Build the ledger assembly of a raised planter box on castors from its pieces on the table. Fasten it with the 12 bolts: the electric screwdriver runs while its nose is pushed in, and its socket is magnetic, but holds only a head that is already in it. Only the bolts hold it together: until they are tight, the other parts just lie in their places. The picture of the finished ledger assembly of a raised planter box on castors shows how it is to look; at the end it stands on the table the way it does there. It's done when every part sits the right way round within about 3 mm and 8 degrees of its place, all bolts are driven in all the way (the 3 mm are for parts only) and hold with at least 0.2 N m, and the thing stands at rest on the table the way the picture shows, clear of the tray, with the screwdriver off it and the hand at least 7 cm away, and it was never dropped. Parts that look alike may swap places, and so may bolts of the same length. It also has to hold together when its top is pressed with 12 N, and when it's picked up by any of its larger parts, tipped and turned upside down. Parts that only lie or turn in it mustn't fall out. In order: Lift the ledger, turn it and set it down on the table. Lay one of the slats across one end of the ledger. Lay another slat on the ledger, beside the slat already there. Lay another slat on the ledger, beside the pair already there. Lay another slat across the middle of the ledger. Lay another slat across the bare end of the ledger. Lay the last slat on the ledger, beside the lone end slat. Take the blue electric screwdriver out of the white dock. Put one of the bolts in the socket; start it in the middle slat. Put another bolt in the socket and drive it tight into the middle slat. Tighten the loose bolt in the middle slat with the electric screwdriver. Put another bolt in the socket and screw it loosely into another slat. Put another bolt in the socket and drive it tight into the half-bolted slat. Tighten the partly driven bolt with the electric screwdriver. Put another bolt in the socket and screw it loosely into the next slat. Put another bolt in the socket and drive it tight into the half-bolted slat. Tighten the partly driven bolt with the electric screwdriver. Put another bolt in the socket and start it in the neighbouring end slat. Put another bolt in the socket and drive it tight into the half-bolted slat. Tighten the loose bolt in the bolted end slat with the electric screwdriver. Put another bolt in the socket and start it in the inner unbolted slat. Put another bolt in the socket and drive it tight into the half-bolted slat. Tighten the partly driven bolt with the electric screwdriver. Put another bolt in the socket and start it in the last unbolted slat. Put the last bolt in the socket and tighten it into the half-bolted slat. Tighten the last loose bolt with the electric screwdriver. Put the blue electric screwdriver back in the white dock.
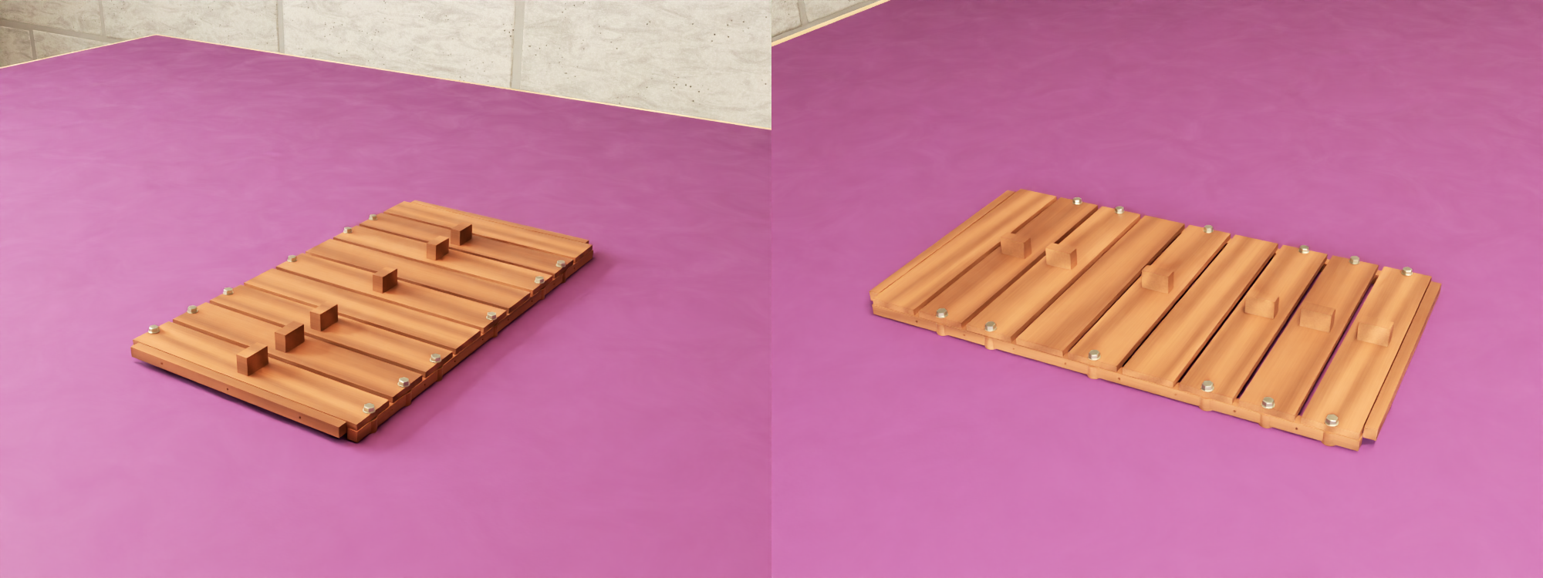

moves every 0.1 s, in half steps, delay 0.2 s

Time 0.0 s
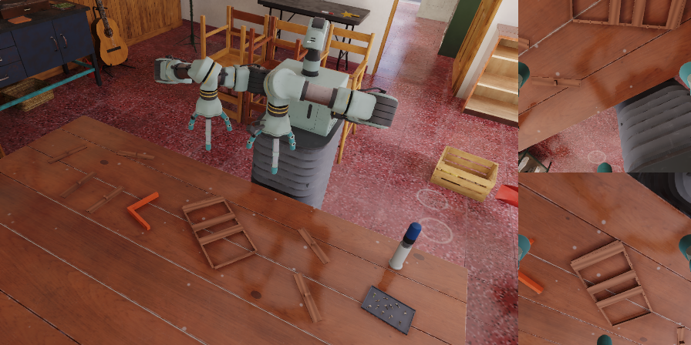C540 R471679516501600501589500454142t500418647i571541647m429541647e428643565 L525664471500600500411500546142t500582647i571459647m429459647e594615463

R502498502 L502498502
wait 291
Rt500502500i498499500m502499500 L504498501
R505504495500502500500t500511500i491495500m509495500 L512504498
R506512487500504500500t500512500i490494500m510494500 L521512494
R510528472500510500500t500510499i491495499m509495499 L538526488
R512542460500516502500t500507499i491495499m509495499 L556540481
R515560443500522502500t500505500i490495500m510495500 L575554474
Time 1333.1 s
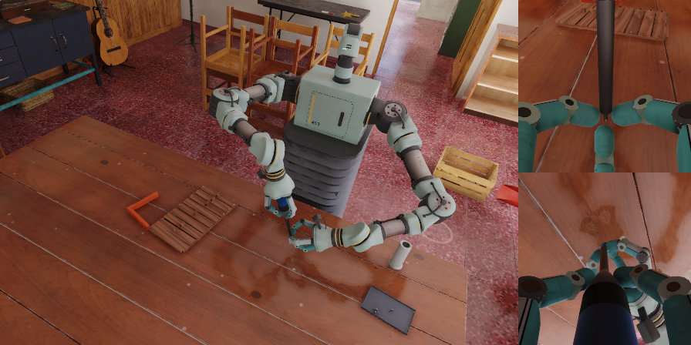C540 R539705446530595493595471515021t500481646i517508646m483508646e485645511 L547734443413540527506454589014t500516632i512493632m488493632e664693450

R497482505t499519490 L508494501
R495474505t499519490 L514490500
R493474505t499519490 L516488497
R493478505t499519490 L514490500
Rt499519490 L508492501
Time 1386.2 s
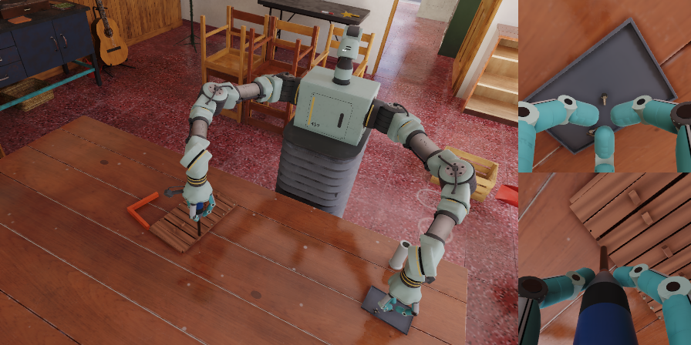C540 R467718452499600501521499598021t500481646i517508646m483508646e474646522 L623743387499600500575500434014t500515632i513493633m487492633e660655441

Rt499519490
R501498504t499519490m529486480
Rt499519490i471486479
Rt499519490
Rt499519490
Rt499519490
Rt499519490
Rt499519490
Rt499519490
Rt499519490
Rt499519490
Rt499519490
Rt499519490
Rt499519490
Rt499519490
Rt499519490
Rt499519490
Rt499519490
Rt499519489
Rt499519489
Rt499519490
Rt499519490
Rt499519490
Rt499519490
Rt499519490
Rt499519490
Rt499519490
Rt499519490
Rt499519490
Rt499519490
Rt499519490
Rt499519490
Rt499519490
Rt499519490
Rt499519490
Rt499519490
Rt499519490
Rt499519490
Rt499519490
Rt499519490
Rt499519489
Rt499519489
Rt499519490
Rt499519490
Rt499519490
Rt499519490
Rt499519490
Rt499519490
Rt499519490
Rt499519490
Rt499519490
Rt499519490
Rt499519490
Rt499519490
Rt499519490
Rt499519490
Rt499519490
Rt499519490
Rt499519489
Rt499519490
Rt499519490
Rt499519490
Rt499519490
Rt499519490
Rt499519490
Rt499519490
Rt499519490
Rt499519490
Rt499519490
Rt499519490
Rt499519490
Rt499519490m528486480
Rt499519490
Rt499519490
Rt499519490m529486480
R501496504500478500500t499519490
R500496502500444500500t499519490
R502496502500414500500t499519490
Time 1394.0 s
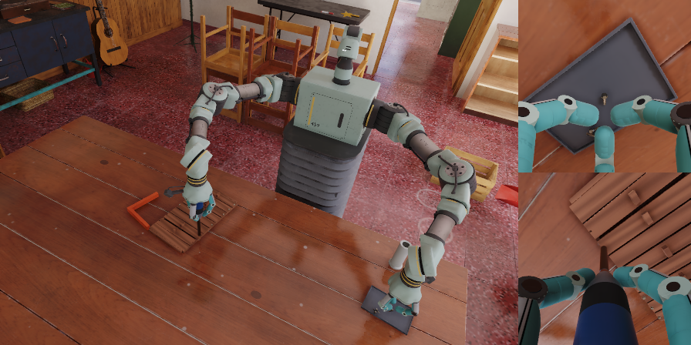C540 R467718452499600501521499598021t500481646i517508646m483508646e474646522 L623743387499600500575500434014t500515632i513493633m487492633e660655441

R502498502500398498500t499519490
R503496504500396498500t499519489m528486480
R501496506500396498500t499519490m529486480
R501496506500438498500t499519490
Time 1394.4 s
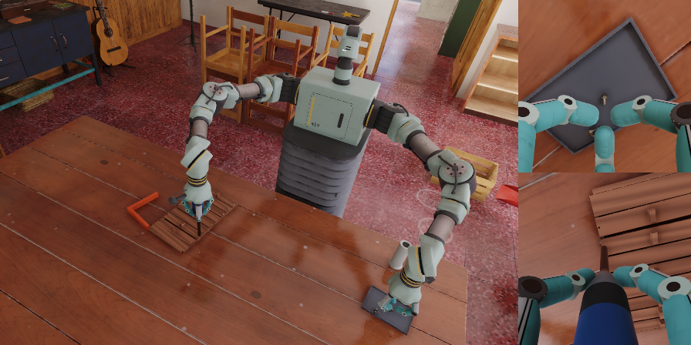C540 R467718452499600500473499596021t500482646i517508646m483508646e474646522 L623743387499600500575500434014t500515632i513493633m487492632e660655441

R499496504500506500500t499519490
R498496502500568500500t499519490
R498496502498598500500t499519490i470487480
R500496502498562500500t499519489m528486480
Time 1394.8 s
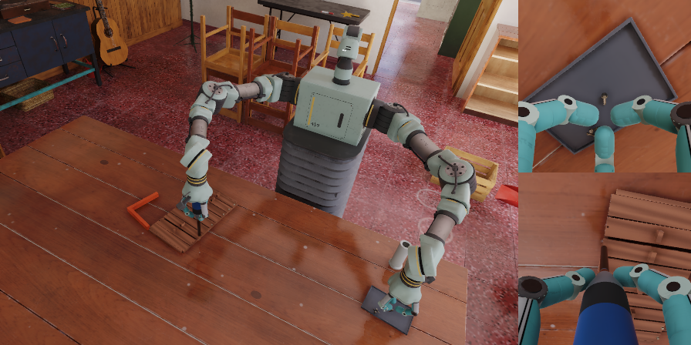C540 R467718452499600500449500586021t500481646i517508646m483508646e473645522 L623743387499600500575500434014t500515632i513493633m487492632e660655441

R502496502500494500500t499519490m528487481
R502496502500454500500t499519490m527487482
R503496504500458500500t499519490m528487481
R503496506500504500500t499519490i471486479m528486480
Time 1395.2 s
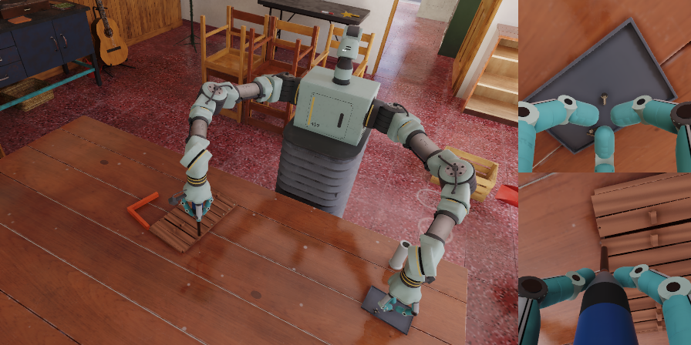C540 R467718452499600500472500596021t500482646i517509646m483508646e473646522 L623743387499600500575500434014t500515632i513493633m487492633e660655441

R501498506500550500500t499519490
R501498504500586500500t499519490
R501498504498600500500t499519490m529486480
R501498504500584500500t499519490
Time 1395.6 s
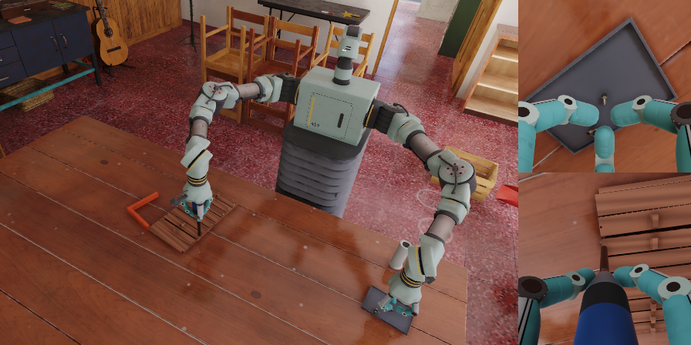C540 R467718452499600500477499597021t500482646i517509646m483508646e473645522 L623743387499600500575500434014t500515632i513493633m487492632e660655441

R501498504500550500500t499519489m528486480
Rt499519489
Rt499519489
Rt499519490
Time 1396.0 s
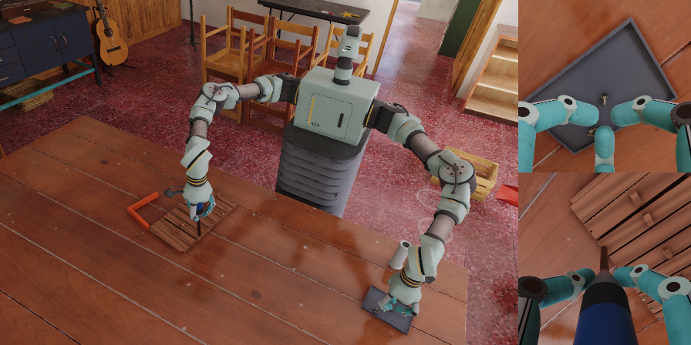C540 R467718452499600501521499598021t500482646i517509646m483508646e474646522 L623743387499600500575500434014t500515632i513493633m487492632e660655441

Rt499519490
Rt499519490
Rt499519490
Rt499519490m529486480
Rt499519490
Rt499519490
Rt499519489
Rt499519489
Rt499519490
Rt499519490
Rt499519490
Rt499519490
Rt499519490
Rt499519489
Rt499519489
Rt499519490
Rt499519490
Rt499519490
Rt499519490
Rt499519490
Rt499519489
Rt499519489
Rt499519490
Rt499519490
Rt499519490
Rt499519490
Rt499519490
Rt499519490
Rt499519489
Rt499519489
Rt499519490
Rt499519490
Rt499519490
Rt499519490
Rt499519490
Rt499519490i471486479
Rt499519490m529487480
Rt499519490
Rt499519490
Rt499519490
Rt499519490
Rt499519490
Rt499519490
Rt499519490
Rt499519490
Rt499519490
Rt499519490
Rt499519490
Rt499519490
Rt499519490
Rt499519490
Rt499519490
Rt499519490
Rt499519490
Rt499519490
Rt499519490
Rt499519490
Rt499519490
Rt499519490
Rt499519490
Rt499519490
Rt499519490
Rt499519490
Rt499519490
R501502504t499519490
R501504504t499519490
R501508504t499519490
R501508504t499519490m529486480
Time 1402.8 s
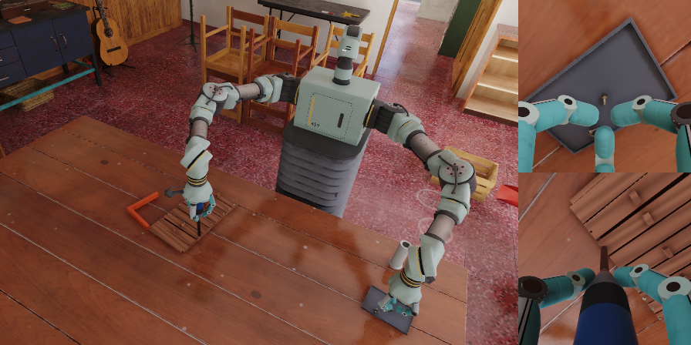C540 R467718452499600501521499598021t500482646i517509646m483508646e474646522 L623743387499600500575500434014t500515632i513493633m487492632e660655441

R501508504t499519490
Rt499519490
Rt499519490
Rt499519490
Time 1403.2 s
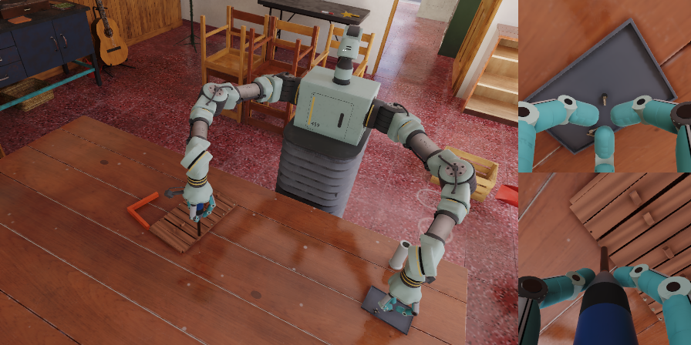C540 R467719452498600501521500598021t500482646i517509646m483508646e474647522 L623743387499600500575500434014t500515632i513493633m487492632e660655441

Rt499519490
Rt499519490
Rt499519490
Rt499519490
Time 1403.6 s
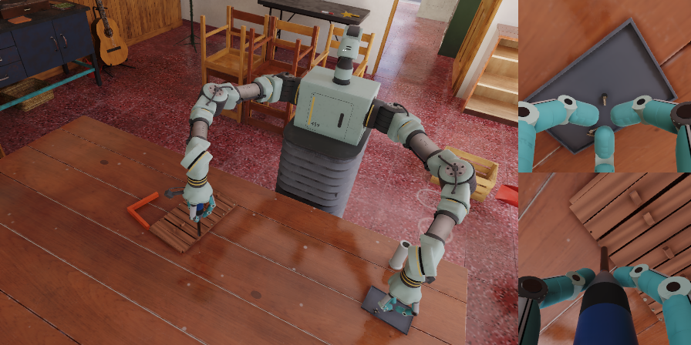C540 R467719452498600501521499598021t500482646i517509646m483508646e474647522 L623743387499600500575500434014t500515632i513493633m487492632e660655441

Rt499519490
Rt499519490
Rt499519490
Rt499519490
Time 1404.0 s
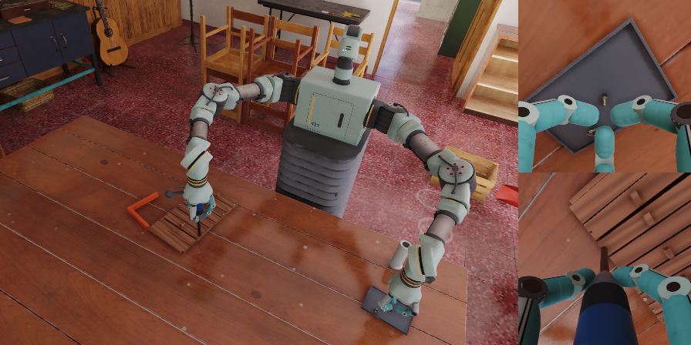C540 R467719452498600501521499598021t500482646i517509646m483508646e474647521 L623743387499600500575500434014t500515632i513493633m487492632e660655441

Rt499519490
Rt499519490
R499502504t499519490
R499500504t499519490
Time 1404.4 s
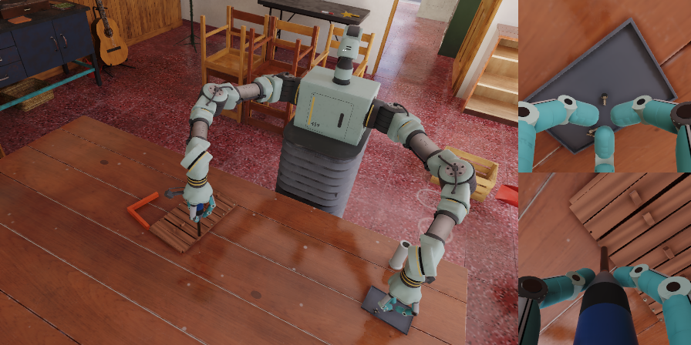C540 R467719452498600501521499598021t500482646i517509646m483508646e474647521 L623743387499600500575500434014t500515632i513493633m487492632e660655441

R499496504t499519490
Rt499519489m528486480
R501496504t499519489
Rt499519489
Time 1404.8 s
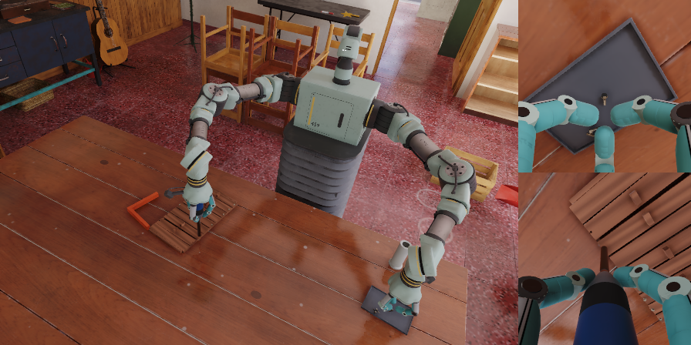C540 R467719452499600501521499598021t500482646i517509646m483508646e474647522 L623743387499600500575500434014t500515632i513493633m487492633e660655441

Rt499519490
Rt499519490m529486480
Rt499519490
Rt499519490
Rt499519490
Rt499519490
Rt499519490
Rt499519490
Rt499519490
Rt499519490
Rt499519489
Rt499519489
Rt499519490
Rt499519490
Rt499519490
Rt499519490
Rt499519490
Rt499519490
Rt499519490
Rt499519490
Rt499519490
Rt499519490
Rt499519490
Rt499519490
Rt499519490
Rt499519490
Rt499519490
Rt499519490
Rt499519490
Rt499519490
Rt499519490
Rt499519490
Rt499519490m529487480
Rt499519490
Rt499519490
Rt499519490
Rt499519490
Rt499519490
Rt499519490
Rt499519490
Rt499519490
Rt499519490
Rt499519490
Rt499519490
Rt499519490
Rt499519490
Rt499519490
Rt499519490
Rt499519490
Rt499519490
Rt499519490
Rt499519490
Rt499519490
Rt499519490
Rt499519490
Rt499519490
Rt499519490
Rt499519490
Rt499519490
Rt499519490
Rt499519490
Rt499519490
Rt499519490
Rt499519490
Rt499519490
Rt499519490
Rt499519490
R497498505497500496500t499519490
R493498507495500493500t499519490
R486498514490500487500t499519490
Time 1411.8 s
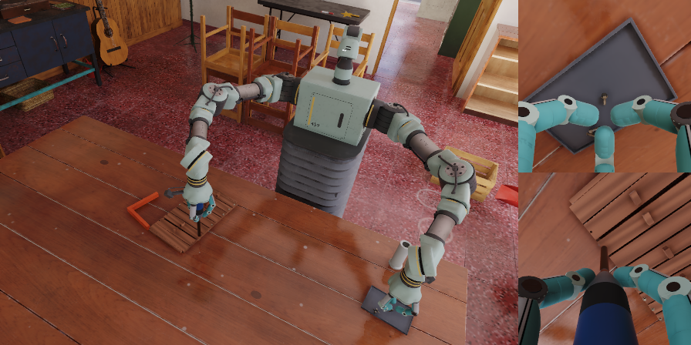C540 R467719452499600501521499598021t500482646i517509646m483508646e474646522 L623743387499600500575500434014t500515632i513493633m487492633e660655441

R479500518487500482500t499519490m528486481
R471502523482500475500t499519490
R466504526479500469500t499519490m528486480
R464506530474500466500t499519490
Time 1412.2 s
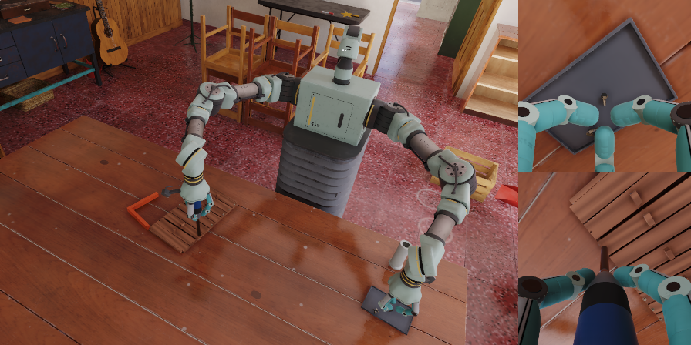C540 R465719453504600497521502598021t500482646i517509646m483508646e470648526 L623743387499600500575500434014t500515632i513493633m487492632e660655441

R464510530474500466500t499519490m528487481
R468510528477500469500t499519490
R471508523479500473500t499519490
R481504517485502480500t499519490
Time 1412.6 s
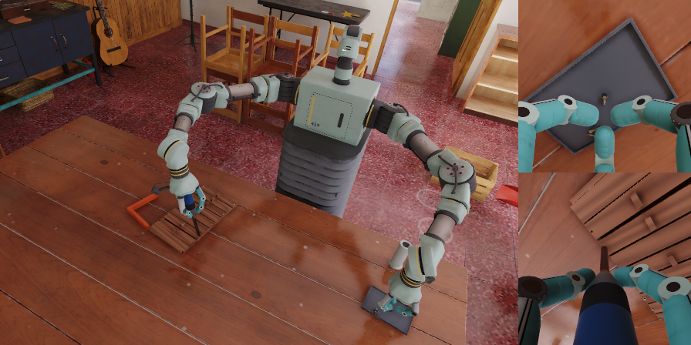C540 R460720457523596483523511597021t500482646i517509646m483508646e463654536 L623743387499600500575500434014t500515632i513493633m487492632e660655441

R486498512490502487500t499519490
R493488509495500493500t499519490
R495482507t499519490
R499480506500500500500t499519490m528486480
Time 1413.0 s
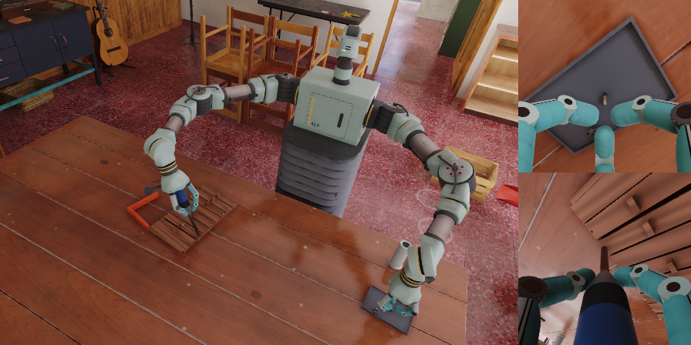C540 R456722460536589474525518595021t500482646i517509646m483508646e460659542 L623743387500600500575500434014t500515632i513493633m487492632e660655441

R499482504t499519490
R501486504t499519490
Rt499519490
Rt499519490
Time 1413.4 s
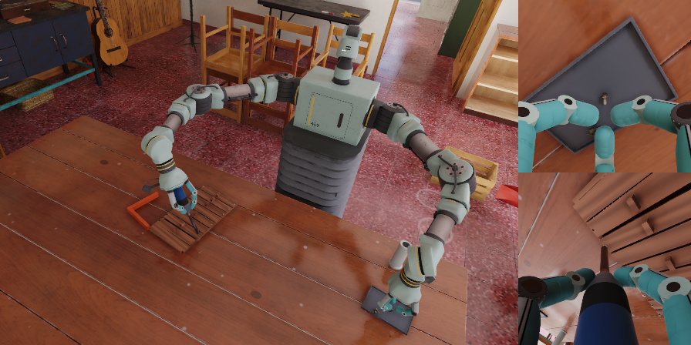C540 R455719460537589473525518595021t500482646i517509646m483508646e459658542 L623743387500600500575500434014t500515632i513493633m487492633e660655441

Rt499519490
Rt499519490
Rt499519490
Rt499519490
Rt499519490
Rt499519490
Rt499519490
Rt499519490
Rt499519490
Rt499519490
Rt499519490
Rt499519490
Rt499519490
Rt499519490
Rt499519490m528487481
Rt499519490
Rt499519490i471485479
Rt499519490m529487480
Rt499519490
Rt499519490
Rt499519490
